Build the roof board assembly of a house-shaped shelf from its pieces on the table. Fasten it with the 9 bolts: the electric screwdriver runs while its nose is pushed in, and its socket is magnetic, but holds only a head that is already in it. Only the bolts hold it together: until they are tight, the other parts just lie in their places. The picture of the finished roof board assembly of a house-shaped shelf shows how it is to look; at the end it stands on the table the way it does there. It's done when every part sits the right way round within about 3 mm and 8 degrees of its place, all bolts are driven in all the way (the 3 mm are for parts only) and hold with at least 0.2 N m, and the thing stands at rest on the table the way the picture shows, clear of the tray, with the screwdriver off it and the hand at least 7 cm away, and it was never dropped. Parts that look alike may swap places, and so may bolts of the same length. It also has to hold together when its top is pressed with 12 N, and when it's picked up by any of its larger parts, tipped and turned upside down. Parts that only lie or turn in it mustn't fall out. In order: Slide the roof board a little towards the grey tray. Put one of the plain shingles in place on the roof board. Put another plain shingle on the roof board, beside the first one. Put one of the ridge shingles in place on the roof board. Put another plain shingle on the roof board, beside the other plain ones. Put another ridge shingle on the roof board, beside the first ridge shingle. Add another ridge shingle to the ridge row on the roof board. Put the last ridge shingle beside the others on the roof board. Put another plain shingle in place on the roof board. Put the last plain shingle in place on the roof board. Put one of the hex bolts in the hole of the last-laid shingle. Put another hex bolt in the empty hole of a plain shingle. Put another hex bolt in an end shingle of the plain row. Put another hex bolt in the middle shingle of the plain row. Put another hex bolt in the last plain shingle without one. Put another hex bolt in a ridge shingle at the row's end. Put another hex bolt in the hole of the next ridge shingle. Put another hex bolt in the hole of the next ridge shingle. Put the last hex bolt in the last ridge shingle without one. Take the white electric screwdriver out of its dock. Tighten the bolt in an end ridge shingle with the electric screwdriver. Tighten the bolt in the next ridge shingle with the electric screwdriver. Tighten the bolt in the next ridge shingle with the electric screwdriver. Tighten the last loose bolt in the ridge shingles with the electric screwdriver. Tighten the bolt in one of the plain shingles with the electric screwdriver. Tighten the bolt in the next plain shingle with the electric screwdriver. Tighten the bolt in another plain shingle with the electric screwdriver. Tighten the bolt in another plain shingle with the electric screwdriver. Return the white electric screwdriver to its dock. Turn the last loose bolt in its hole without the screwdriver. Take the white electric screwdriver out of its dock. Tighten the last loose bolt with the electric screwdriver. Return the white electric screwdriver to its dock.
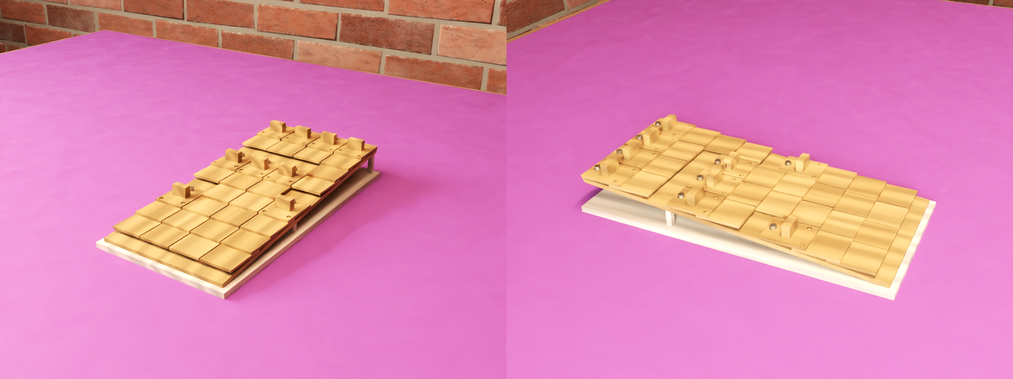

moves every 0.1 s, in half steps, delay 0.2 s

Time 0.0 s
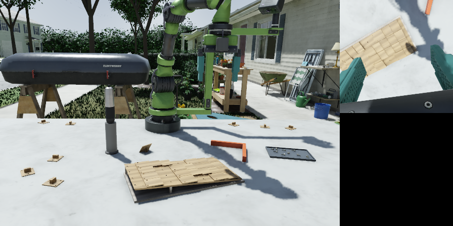C514 R537522446500600500600500504094e503464517

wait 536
R500500500500500500490
R492510494497510500500
R484524485492524501500
R474542471486538501500
R466556462483550502500
R463562460482558503500
R466562459481558508500
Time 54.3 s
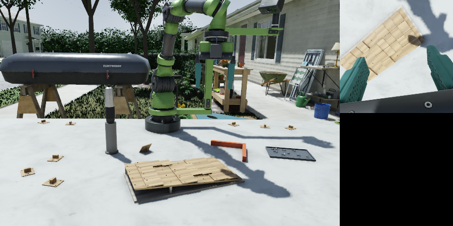C514 R533527443499600494599500487084e503463517

R465566461481558510500
R463572462484558510500
R462576461486558511500
R463580460486558514500
R463582462487556515500
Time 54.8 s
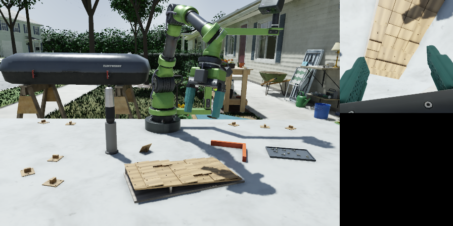C514 R522547431483597482575501434084e506466512

R467584468489550514500
R478578477491538511500
R490570484495526509500
R496554489497514503500
R499538494499506502500
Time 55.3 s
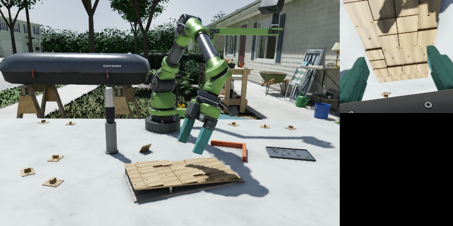C514 R514569423464592485539500408084e517477498

R498522499
hold
hold
hold
hold
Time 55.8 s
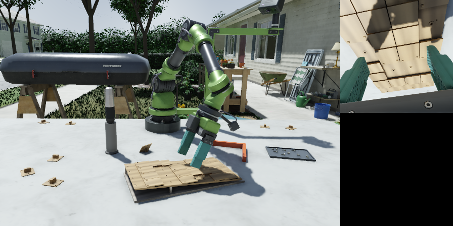C514 R514576422461591486534500406084e520483494

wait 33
R500502500
R501512498
R501524498
R500528500500498500500
R500524500
R500518500
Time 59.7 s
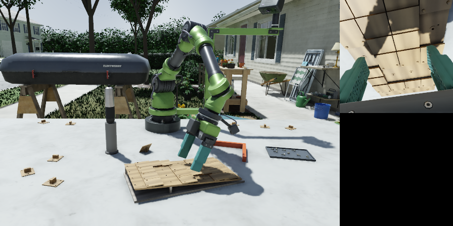C514 R514580421461591486535500406084e521484493

R500514500
R502508501
hold
hold
R500502500500500500481
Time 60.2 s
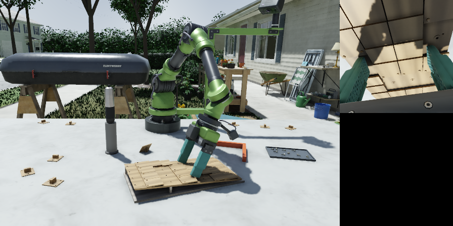C514 R514583422462591485535500406084e522486491

hold
hold
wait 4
R499502502501500498493
hold
hold
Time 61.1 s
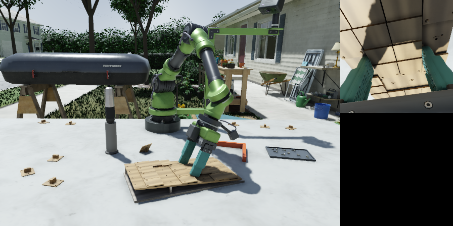C514 R514583421462591485535500406071e522486492

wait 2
R500500503
R507500511
R516500518
R524500525
R527500527
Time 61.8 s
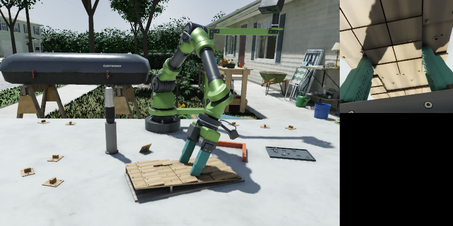C514 R515583423462591485536500407071e522485492

R525500523
R519500518
R513500513
R508498509500500500514
R505498504500500500511
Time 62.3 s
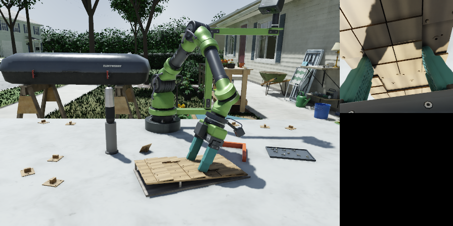C514 R521583429462591485535500407071e525483496

R502498501
hold
hold
hold
hold
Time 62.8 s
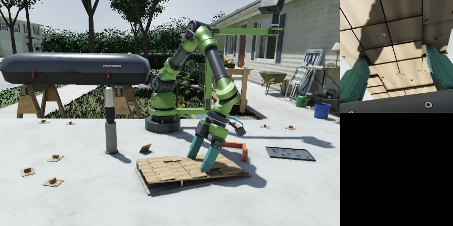C514 R522583430462591485536500407083e525483497

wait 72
R497488500
R493466499500502500500
R474452497503504497460
R447448493502508494460
R423458486504514493460
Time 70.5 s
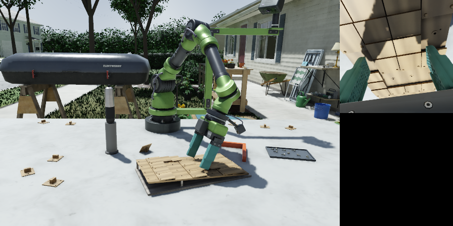C514 R521580429462591485535500406082e524481498

R410474481503516490500
R404486478503516490500
R402490477502516488463
R403490480502516488500
R403488483502516488500
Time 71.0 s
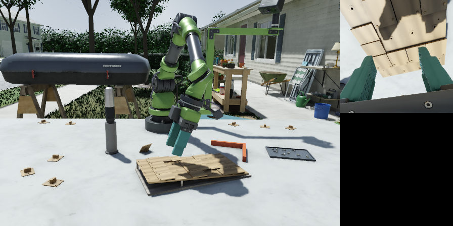C514 R501571425468594492524500403055e512477497

R405490484502516488500
R401492482502516488500
R399494482502516488500
R396496482502516488500
R396500482499516489500
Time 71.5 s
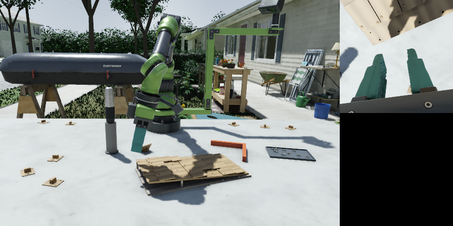C514 R474568420478598498509500400033e498478491

R396504482499516489500
R397510483499516489500
R400514483499516489500
R401516482498516490500
R403516480498516490500
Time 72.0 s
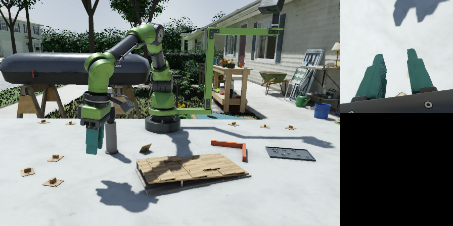C514 R446568416489599501493500400033e481487483

R411522482498514490500
R429538486498512493500
R454544491498508496500
R480538496
R496524499
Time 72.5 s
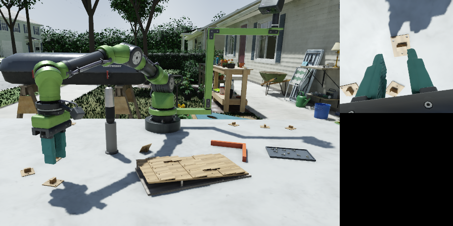C514 R422575411499600501479500402033e463506477

hold
R501502498
hold
R500500500
hold
hold
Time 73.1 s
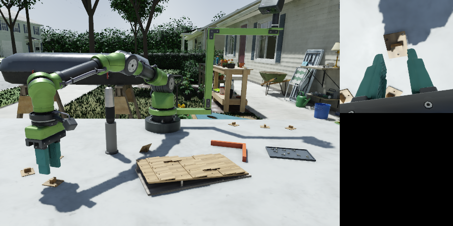C514 R419580411499600500478500402033e461510476

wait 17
R500506500
R500524500
R500538500
R500538500
R500528500
R500514500
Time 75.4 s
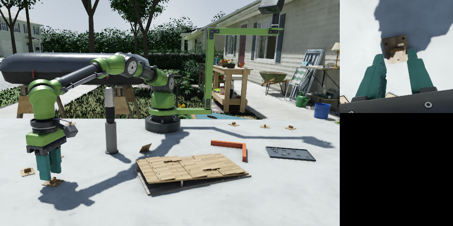C514 R419586411500600500478500402033e460512475

hold
hold
R500498500500500500482
hold
hold
hold
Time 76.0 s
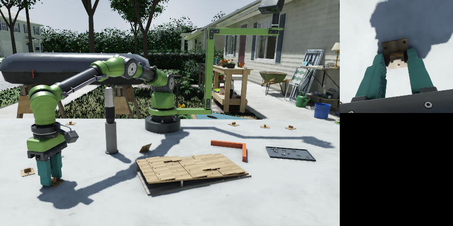C514 R420589411500600500478500402033e460513475

R500502500
hold
hold
hold
hold
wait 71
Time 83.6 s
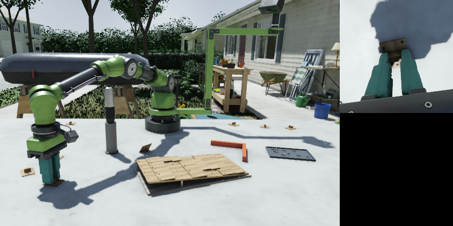C514 R420588411499600500478500402017e460513475

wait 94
R500500500
R500480500
R501454498
R522436508498496499500
R548432524500490500500
R571444540500488500500
R583464550501486498500
R591476553501484498500e550414549
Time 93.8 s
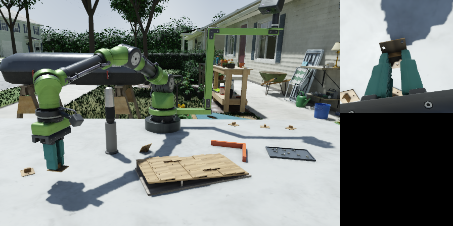C514 R424577413500600500482499402017e465502478

R592480552502484501500
R594480549502484501500
R597482543501482498500
R600486535501482498500
R604490531501480498500
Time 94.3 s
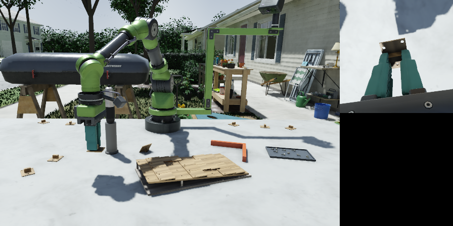C514 R448569426499600499496499400017e479479491

R609490522501480498500
R610490510502480501500
R611494497502478501500
R608498488501478498500
R602502483501478498500
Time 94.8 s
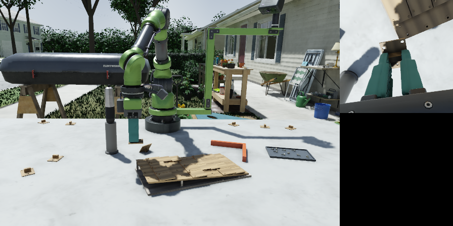C514 R477566433499600500514500401017e490471500

R598510482500480500500
R577526485500484500500
R551540488498488499500
R526548493
R510548498
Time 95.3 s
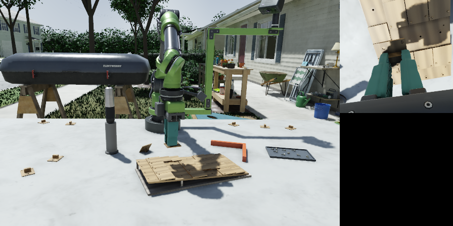C514 R503568429499600500533500406017e499473497

R501534498
R498516499
R499508502
R497506503
R499504502
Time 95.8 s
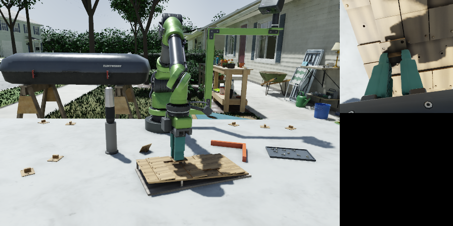C514 R507578428500600499535500406017e501477493

hold
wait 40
R498502499
R497504497
R497506497
R498506499
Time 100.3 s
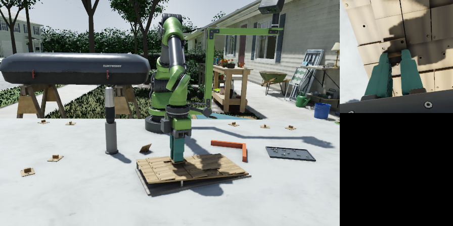C514 R506579429500600499535500406017e500477492

R498508499
R500508500
R500506500
R501506498
R501506498
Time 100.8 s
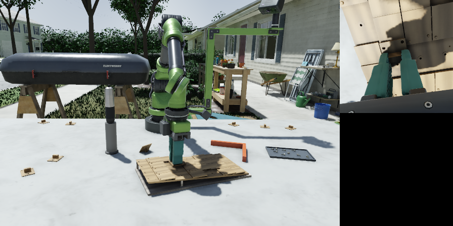C514 R506581428500600499535499406017e500478491

R500504500500502500500
hold
hold
hold
hold
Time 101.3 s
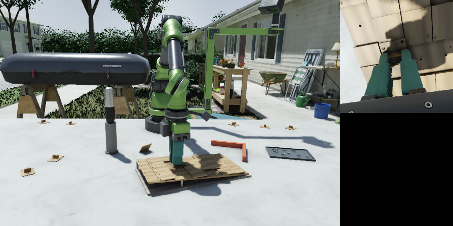C514 R506581428500600500534500406017e500478491

hold
hold
hold
hold
hold
hold
hold
hold
hold
hold
hold
hold
hold
hold
hold
hold
hold
hold
hold
hold
hold
hold
hold
hold
hold
hold
hold
hold
hold
hold
hold
hold
hold
hold
R500504500500502500500
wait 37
R500504500500500500509
R499502502
hold
hold
hold
hold
hold
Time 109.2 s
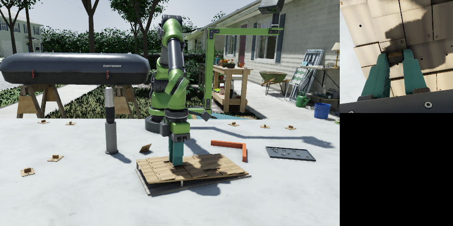C514 R505582428500600500533500406026e500478491

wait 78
R500498500
R499480502
R493458499500498500506
R466448498500488500500
R433452494500480500500
R411468489500476500500
